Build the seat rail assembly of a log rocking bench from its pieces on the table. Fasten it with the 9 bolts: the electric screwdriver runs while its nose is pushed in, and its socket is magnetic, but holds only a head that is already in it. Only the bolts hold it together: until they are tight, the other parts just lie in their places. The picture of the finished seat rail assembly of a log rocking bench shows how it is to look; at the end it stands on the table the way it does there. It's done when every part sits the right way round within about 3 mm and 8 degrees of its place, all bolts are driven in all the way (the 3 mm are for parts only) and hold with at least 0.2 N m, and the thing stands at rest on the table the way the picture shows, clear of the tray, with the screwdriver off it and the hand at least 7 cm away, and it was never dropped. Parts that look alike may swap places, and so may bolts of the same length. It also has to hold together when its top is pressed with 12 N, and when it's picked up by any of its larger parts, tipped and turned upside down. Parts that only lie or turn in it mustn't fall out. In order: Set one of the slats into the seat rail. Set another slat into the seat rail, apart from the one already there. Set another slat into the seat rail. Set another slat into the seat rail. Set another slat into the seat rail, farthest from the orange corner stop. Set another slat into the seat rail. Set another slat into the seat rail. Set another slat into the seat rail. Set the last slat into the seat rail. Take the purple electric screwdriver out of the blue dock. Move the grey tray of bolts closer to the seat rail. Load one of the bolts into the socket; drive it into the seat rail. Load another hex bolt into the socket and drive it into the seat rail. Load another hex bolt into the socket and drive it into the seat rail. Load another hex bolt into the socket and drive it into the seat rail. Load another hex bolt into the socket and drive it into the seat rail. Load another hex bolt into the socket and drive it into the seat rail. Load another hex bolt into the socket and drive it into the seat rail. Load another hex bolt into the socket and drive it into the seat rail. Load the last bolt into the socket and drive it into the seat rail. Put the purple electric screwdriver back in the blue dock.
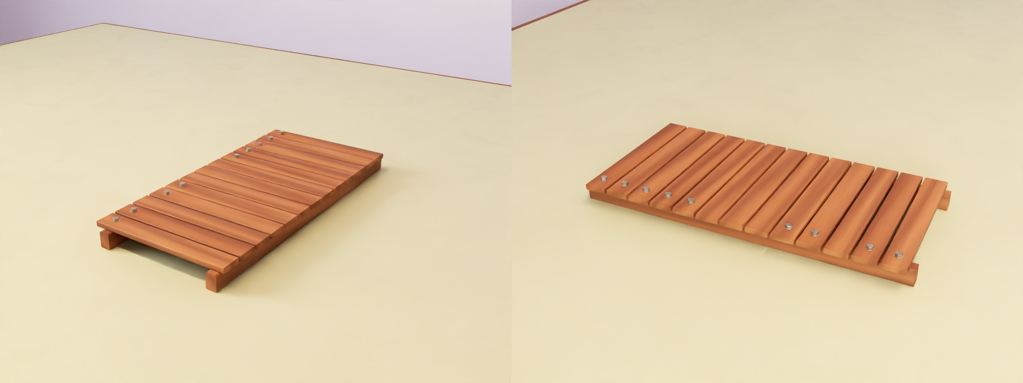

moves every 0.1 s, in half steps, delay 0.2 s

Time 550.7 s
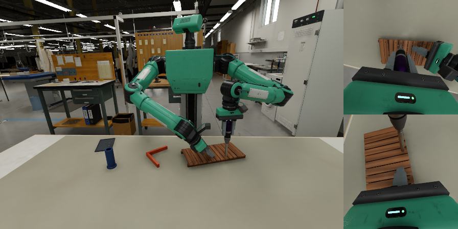C520 R548621431566574511517499401000e445547481 L564592430500600500400500491029e645556472

L501510503
hold
hold
hold
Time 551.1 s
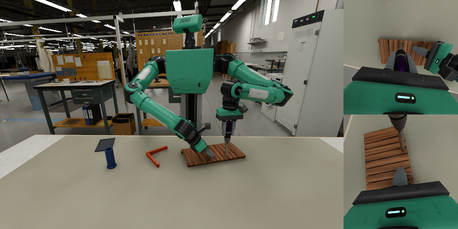C520 R548621431566574511517499401000e445547481 L564592430500600500400500491029e645556472

hold
L501510503
hold
hold
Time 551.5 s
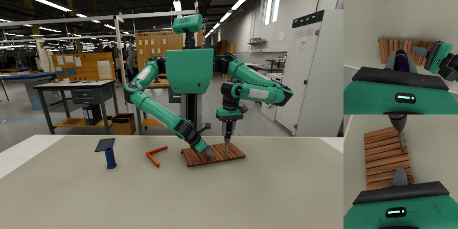C520 R548621431566574511517499401000e445547481 L564592430500600500400500491029e645556472

L499510502
hold
hold
L501510503
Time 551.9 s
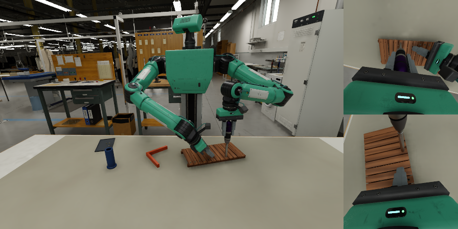C520 R548621431566574511517499401000e445547481 L564592430500600500400500491029e645556472

hold
hold
hold
L501510503
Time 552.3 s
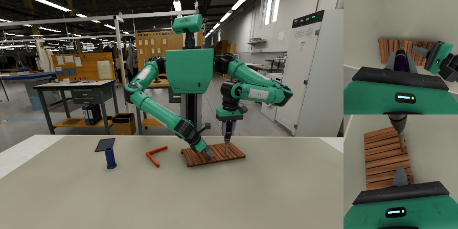C520 R548621431566574511517499401000e445547481 L564592430500600500400500491029e645556472

hold
hold
hold
hold
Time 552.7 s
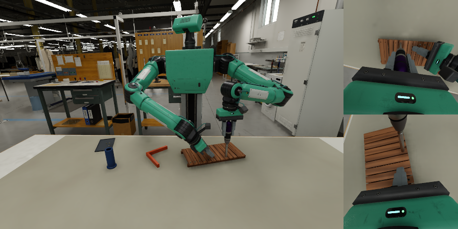C520 R548621431566574511517499401000e445547481 L564592430500600500400500491029e645556472

hold
hold
hold
hold
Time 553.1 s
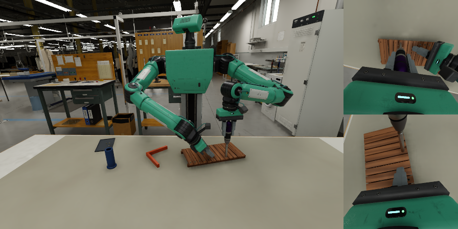C520 R548621431566574511517499401000e445547481 L564592430500600500400500491029e645556472

hold
hold
Le470568519
hold
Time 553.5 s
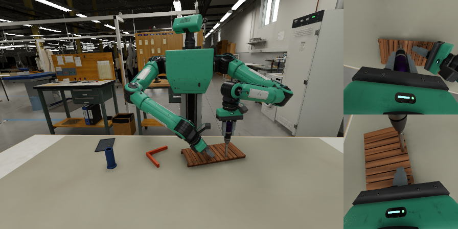C520 R548621431566574511517499401000e445547481 L564592430500600500400500491029e645556472

L502508501500500500500
L502500501e504490498
L501496503e507482493
L499494502e505480492
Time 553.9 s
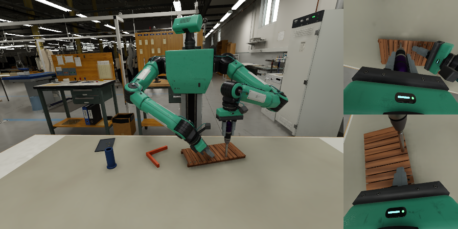C520 R548621431566574511517499401000e445547481 L564592430500600500400500491029e642563474

L499490502e505480492
L502484501e505478492
L502472501e506470487
L499464502e506458483
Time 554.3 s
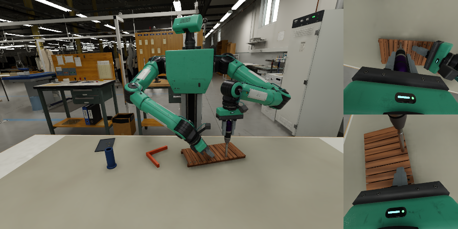C520 R548621431566574511517500401000e445547481 L565591430500600500400500491029e644559473

L499472502
L499484502
hold
hold
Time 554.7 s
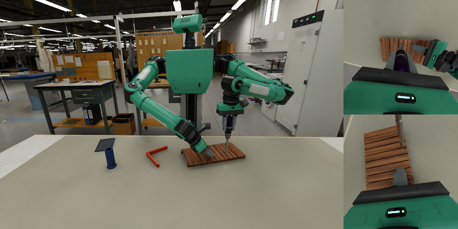C520 R548621431566574511517499401000e445547481 L565586430500600500400500491029e645554471

hold
hold
hold
hold
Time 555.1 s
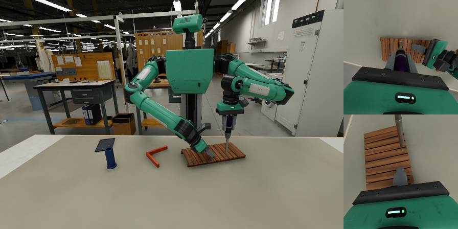C520 R548621431566574511517500401000e445547481 L565585430500600500400500491029e645554471

hold
hold
hold
R500502504 L499492502e501488494
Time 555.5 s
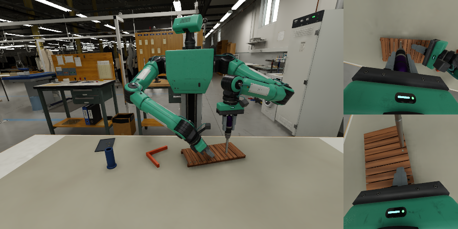C520 R548621431566574511517500401000e445547481 L565585430500600500400500491029e645554471

R500494504 L500484500
R495478504 L500476500e504474490
R490458501 L500472504
R475442503506508501500 L499466506e505464489
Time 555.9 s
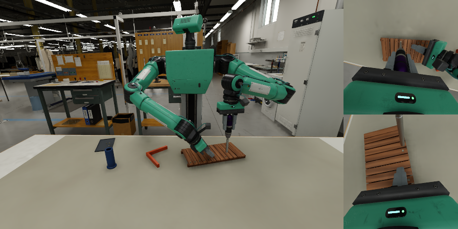C520 R548620431566574511517500401000e444546481 L565583429500600500400500491029e646550470

R455436508514518504510 L498464503e506456487
R432444514521526508500 L497458501e504450486
R413464523527534510500 L496454502e503450488
R401482530531540510500 L498452503e503448488
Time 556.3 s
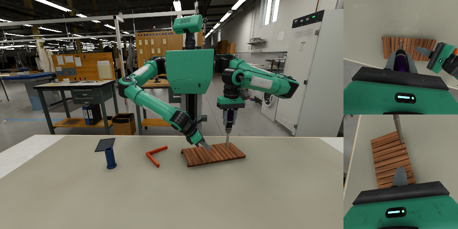C520 R539608432565576510505509401010e435536482 L565576429500600500400500491029e647542467

R398492535536544511500 L499450502e504448490
R396496534539548510500 L501454503
R397498533538550512500 L501458503
R396504534539552510500e438464539 L501464503e495478492
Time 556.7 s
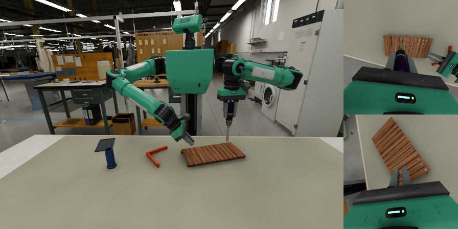C520 R518605438562578508472532410010e418526489 L565567429500600500400500491029e648532466

R396502534540554511500 L499466502e497470493
R395500536542558512500 L499470502
R401496535542558512500 L498476503e498474496
R401500535543560510500 L500484504
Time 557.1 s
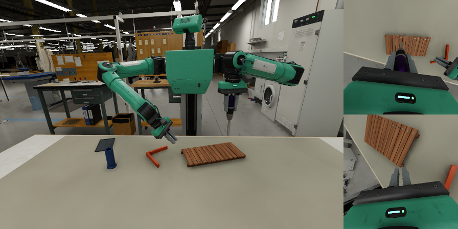C520 R496606445559580507438551441010e405517498 L565560429500600500400500491029e648527465

R400498532541560509500
R399500534541560509500
R399500534542560508500e450498561
R399500534541562506500e447514571
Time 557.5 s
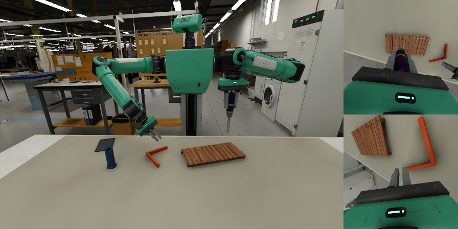C520 R475606452557582506418557491010e394510510 L565558430500600500400500491029e648524465

R399500534540562508500e453516572
R401500535540560508500e458516571
R401498530539560505500e461520570 Le497500498
R401496530539558505500e468514567
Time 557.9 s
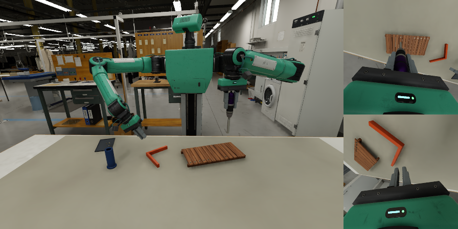C520 R453607459555583505424547544010e383513526 L564559430500600500400500491029e648525465

R398500535537558504500 Le498496499
R401500535536556503500e476510561
R403496531533552504500
R402504536533548504500
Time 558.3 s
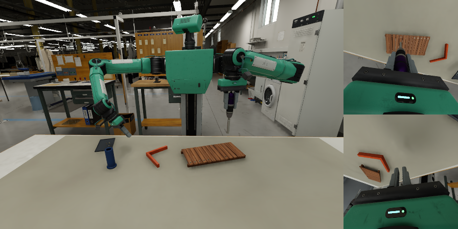C520 R432606466555583504451528583010e377514541 L564558429500600500400500491029e648524465

R402500533529546502500
R410510531525542501500e491514537
R423524525521534501500 Le498496499
R449538518516524501500e501526503
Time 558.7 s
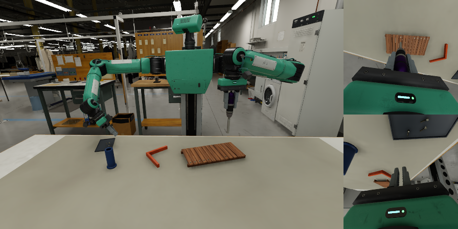C520 R411608472555583503482508598010e373516552 L564558430500600500400500491029e648525465

R479544508509512501500 Le498492499
R496540507e503526488
R501510498 Le498492499
Re502508497
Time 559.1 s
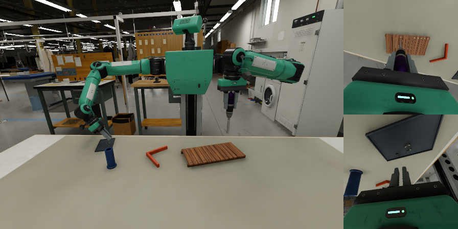C520 R404616474556583504494500600010e374519551 L564558429500600500400500491029e648524465

hold
hold
hold
hold
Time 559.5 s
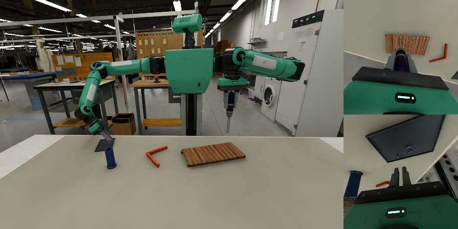C520 R404616475556583504494500600010e374520551 L564558430500600500400500491029e648523465

hold
hold
R502498501500502500500
hold
hold
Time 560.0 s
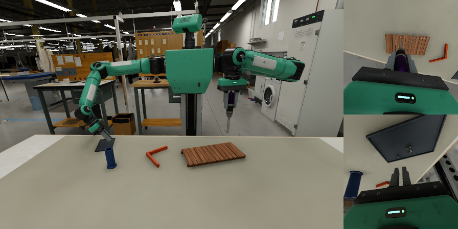C520 R404616475556583504494500600010e374520551 L564558430500600500400500491029e648523465

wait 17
R503508502
R504526500499502502500
R506536499
R504532500500502500500
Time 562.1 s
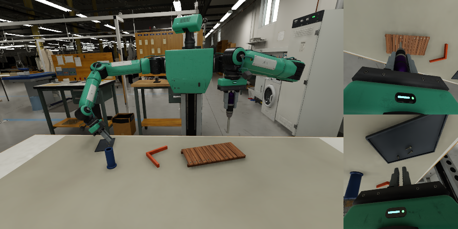C520 R404619474555583503495500600010e374521550 L564558430500600500400500491029e648523465

R503518502
R502506501
hold
hold
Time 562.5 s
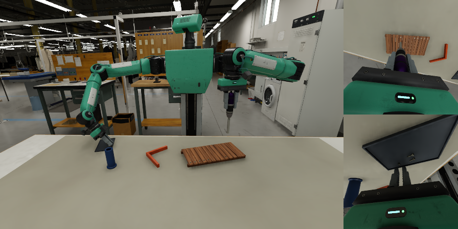C520 R405624474556583503496500600010e375523548 L564558430500600500400500491029e648523465

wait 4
R501500503
R501504503
R502506501
R502504501498500499497
R502502501
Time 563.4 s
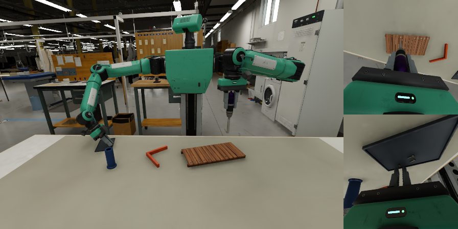C520 R405625474556583503496500600010e375524548 L564558430500600500400500491029e648523465

R501500503499500502504
hold
hold
R499498502
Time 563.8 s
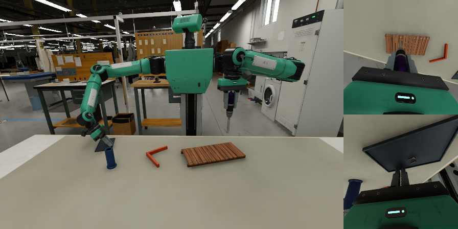C520 R404626474555583502496501600004e375524548 L564558430500600500400500491029e648523465

R494498501
R493498500500500504500
R493498500499500513500
R493500503500500526500
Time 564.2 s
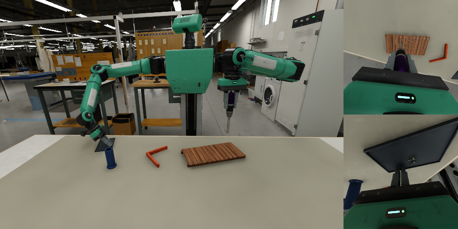C520 R403626474554584502496501600004e375524548 L564558430500600500400500491029e648523465

R493500503500500538500e499486502
R496502502498500548500e499490502
R497502501498500553500e500492496
R498500499497500550500e503498488
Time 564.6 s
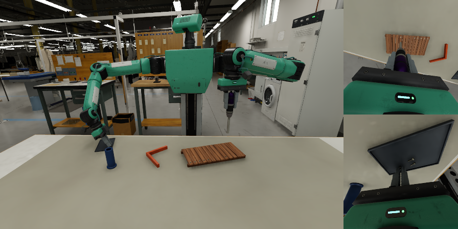C520 R402627474531595502496500600004e374521549 L564558430500600500400500491029e648523465

R498500499496500545500
R500500500497500531500
R501500503
R501502503
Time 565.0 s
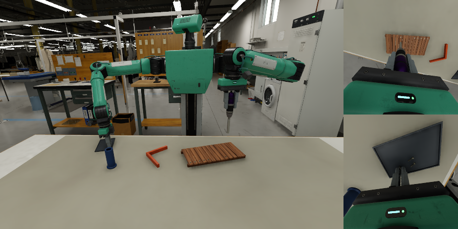C520 R401627474501600499495501600004e375520547 L564558430500600500400500491029e648524465

hold
R502502501
R502498501
hold
hold
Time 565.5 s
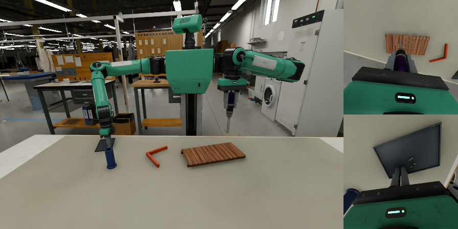C520 R401627474500600500496500600004e375520547 L564558430500600500400500491029e648524465

hold
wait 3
R501498503500500500497
hold
hold
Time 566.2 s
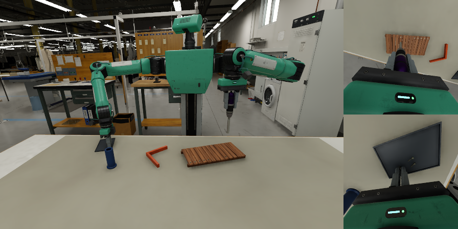C520 R401627474500600500495500600003e375520547 L564558430500600500400500491029e648524465

hold
hold
R500498500500500500504
hold
R502498501
